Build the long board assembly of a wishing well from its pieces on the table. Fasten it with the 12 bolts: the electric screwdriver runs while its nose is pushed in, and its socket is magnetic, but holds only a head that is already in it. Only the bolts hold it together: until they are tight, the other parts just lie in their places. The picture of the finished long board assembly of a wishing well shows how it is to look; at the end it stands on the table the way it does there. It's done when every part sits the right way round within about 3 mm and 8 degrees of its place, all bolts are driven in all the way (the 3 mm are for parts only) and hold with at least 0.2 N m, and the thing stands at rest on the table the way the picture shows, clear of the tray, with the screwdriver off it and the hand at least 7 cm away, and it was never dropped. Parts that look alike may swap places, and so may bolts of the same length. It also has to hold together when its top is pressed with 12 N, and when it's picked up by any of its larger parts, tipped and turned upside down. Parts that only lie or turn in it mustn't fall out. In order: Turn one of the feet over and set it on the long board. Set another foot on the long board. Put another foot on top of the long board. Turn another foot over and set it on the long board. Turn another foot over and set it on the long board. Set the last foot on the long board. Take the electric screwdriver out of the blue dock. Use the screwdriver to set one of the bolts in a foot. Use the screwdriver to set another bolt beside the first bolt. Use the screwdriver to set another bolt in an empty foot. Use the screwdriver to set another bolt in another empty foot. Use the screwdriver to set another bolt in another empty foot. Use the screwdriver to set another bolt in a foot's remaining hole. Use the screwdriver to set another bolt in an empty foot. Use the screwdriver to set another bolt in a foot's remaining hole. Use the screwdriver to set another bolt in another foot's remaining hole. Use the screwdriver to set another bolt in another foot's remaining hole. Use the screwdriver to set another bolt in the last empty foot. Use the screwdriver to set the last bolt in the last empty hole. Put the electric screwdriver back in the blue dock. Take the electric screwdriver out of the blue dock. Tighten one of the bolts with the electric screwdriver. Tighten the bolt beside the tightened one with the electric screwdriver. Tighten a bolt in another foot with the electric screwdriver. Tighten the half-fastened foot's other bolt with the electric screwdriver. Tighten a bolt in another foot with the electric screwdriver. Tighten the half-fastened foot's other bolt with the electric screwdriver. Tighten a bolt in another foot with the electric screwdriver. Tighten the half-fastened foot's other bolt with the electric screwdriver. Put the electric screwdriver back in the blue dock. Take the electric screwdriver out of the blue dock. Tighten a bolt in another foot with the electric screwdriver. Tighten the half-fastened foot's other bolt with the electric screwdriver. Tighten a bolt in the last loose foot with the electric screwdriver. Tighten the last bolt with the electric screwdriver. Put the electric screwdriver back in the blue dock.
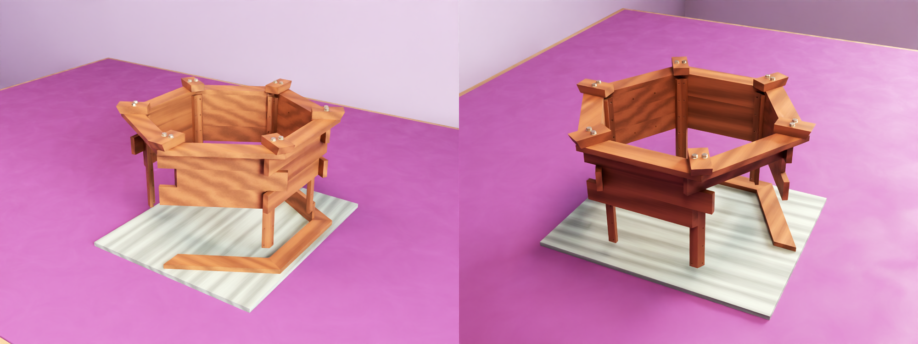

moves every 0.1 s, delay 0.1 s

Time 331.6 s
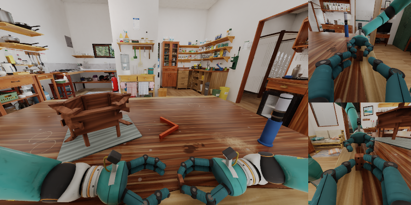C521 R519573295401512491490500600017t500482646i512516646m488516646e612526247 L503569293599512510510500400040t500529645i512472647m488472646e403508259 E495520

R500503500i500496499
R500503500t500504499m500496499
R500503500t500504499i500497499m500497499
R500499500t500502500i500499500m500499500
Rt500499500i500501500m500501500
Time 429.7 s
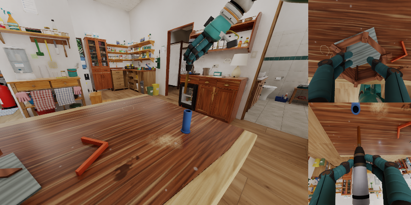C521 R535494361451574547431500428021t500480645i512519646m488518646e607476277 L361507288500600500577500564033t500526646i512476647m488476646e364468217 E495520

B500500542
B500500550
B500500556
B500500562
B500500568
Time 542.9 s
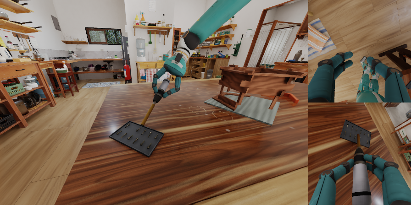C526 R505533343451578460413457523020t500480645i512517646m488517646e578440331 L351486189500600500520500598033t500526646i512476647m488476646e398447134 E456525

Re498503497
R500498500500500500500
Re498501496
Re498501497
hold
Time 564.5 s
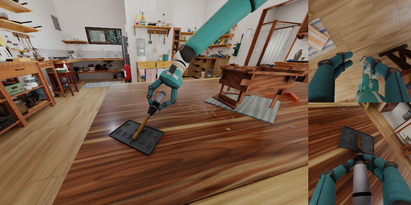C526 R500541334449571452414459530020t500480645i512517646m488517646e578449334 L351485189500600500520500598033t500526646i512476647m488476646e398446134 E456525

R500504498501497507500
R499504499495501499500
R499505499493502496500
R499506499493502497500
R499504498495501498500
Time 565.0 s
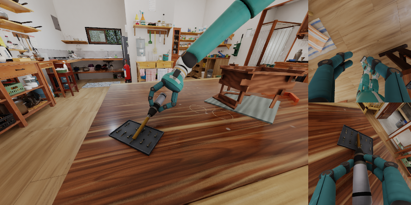C526 R500543334444566449417452529020t500480645i512517646m488517646e577452335 L351485189500600500520500598033t500526646i512476647m488476646e398446134 E456525

R499502498
hold
R500499499
R502497501
R503496504
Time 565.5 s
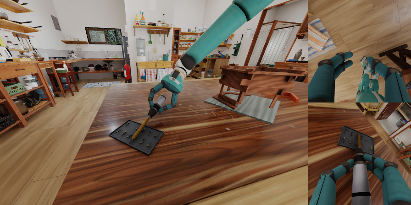C526 R501544335445564447417455532020t500480645i512517646m488517646e576453336 L351485189500600500520500598033t500526646i512476647m488476646e398446134 E456525

R505494506
R507492508
R510492509
R514492509
R511494506
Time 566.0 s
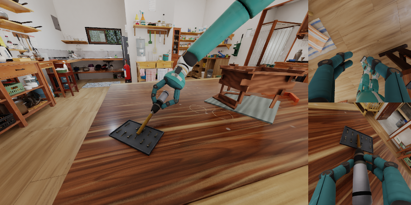C526 R504541338445564447417455532020t500480645i512517646m488517646e578452335 L351485189500600500520500598033t500526646i512476647m488476646e398446134 E456525

hold
hold
R500500500
hold
hold
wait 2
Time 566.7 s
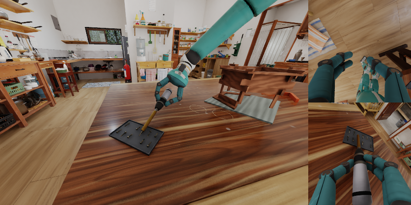C526 R507540340445564447417455532020t500480645i512517646m488517646e580451334 L351485189500600500520500598033t500526646i512476647m488476646e398446134 E456525

hold
hold
hold
hold
hold
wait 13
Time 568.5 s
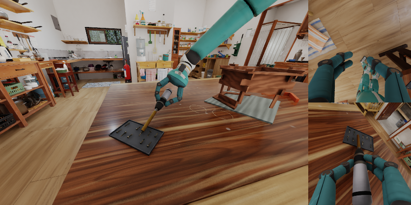C526 R507540340445564447417455532020t500480645i512517646m488517646e580451334 L351485189500600500520500598033t500526646i512476647m488476646e398446134 E456525

hold
hold
hold
hold
hold
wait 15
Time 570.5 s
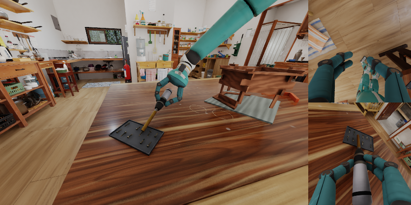C526 R507540340445564447417455532020t500480645i512517646m488517646e580451334 L351485189500600500520500598033t500526646i512476647m488476646e398446134 E456525

hold
hold
hold
hold
hold
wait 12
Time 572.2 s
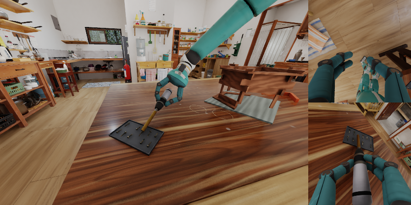C526 R507540340445564447417455532020t500480645i512517646m488517646e580451334 L351485189500600500520500598033t500526646i512476647m488476646e398446134 E456525

hold
hold
hold
hold
hold
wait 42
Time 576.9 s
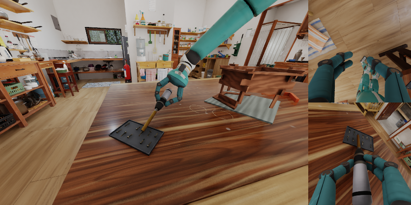C526 R507540340445564447417455532020t500480645i512517646m488517646e580451334 L351485189500600500520500598033t500526646i512476647m488476646e398446134 E456525

hold
hold
hold
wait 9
R501492500
R503480501501500500500
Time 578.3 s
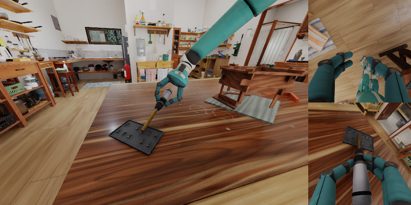C526 R507540340445564447417455532020t500480645i512517646m488517646e580451334 L351485189500600500520500598033t500526646i512476647m488476646e398446134 E456525

R508468504504500500500
R516461507506500499500
R524460513508500498500
R530464518508500498500
R533467521509501498500
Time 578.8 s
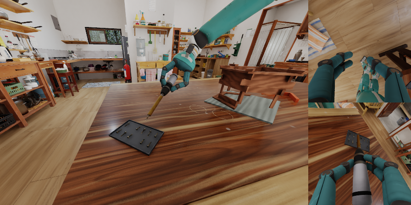C526 R513524344446570453416454528020t500480645i512517646m488517646e591446326 L351485189500600500520500598033t500526646i512476647m488476646e398446134 E456525

R535469522509501497500
R536468522509501496500
R535467520509501496500
R535467520509502495500
R536467520510502494500
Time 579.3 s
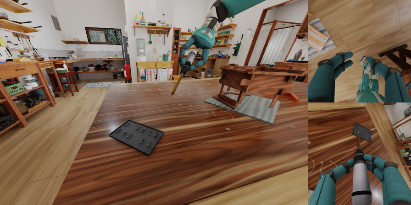C526 R532506356449580467414454522020t500480645i512517646m488517646e603443315 L351485189500600500520500598033t500526646i512476647m488476646e398446134 E456525

R536467519510502494500
R536466518509503494500
R536465519509504493500e507501493
R535466519509504492500
R534467519509504492500
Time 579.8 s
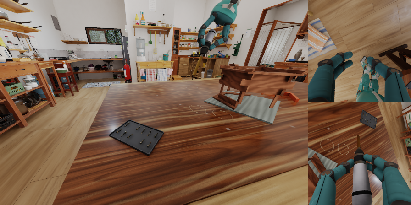C526 R552488367458589485410461519020t500480645i512517646m488517646e609443308 L351485189500600500520500598033t500526646i512476647m488476646e398446134 E456525

R534468519509504492500
R534468521509505491500
R534471522509505490500
R536475524510506490500e493498507
R539478526510507489500
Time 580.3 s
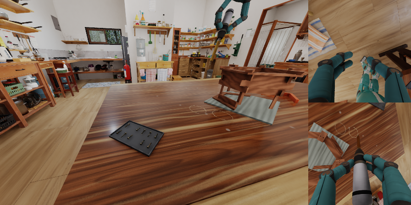C526 R572472378472596504406472521020t500481645i512517646m488517646e608441309 L351486189500600500520500598033t500526646i512476647m488476646e398447134 E456525

R540483528509507489500
R540487529509507489500
R541493530510508488500
R542496530510509488500
R539497528508509489500
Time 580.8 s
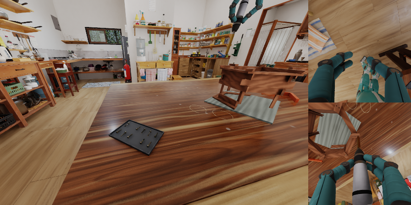C526 R594463394493597524406486531020t500481645i512517646m488518646e603439313 L351485189500600500520500598033t500526646i512476647m488476646e398446134 E456525

R536497525507508490500
R528500521506506491500
R521506516506505493500
R513511510504504495500
R507513505
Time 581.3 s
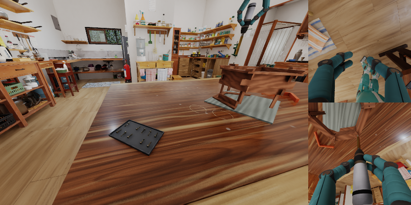C526 R612463406512593535410496543020t500481645i512517646m488518646e599439318 L351485189500600500520500598033t500526646i512476647m488476646e398446134 E456525

R502510502
R500504500
hold
hold
hold
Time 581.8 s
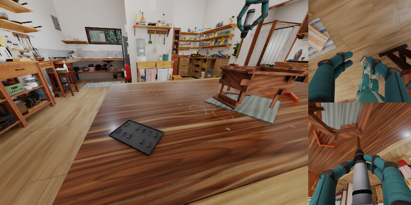C526 R614467408515592536410497544020t500481645i512517646m488518646e600439317 L351485189500600500520500598033t500526646i512476647m488476646e398446134 E456525

hold
hold
hold
hold
hold
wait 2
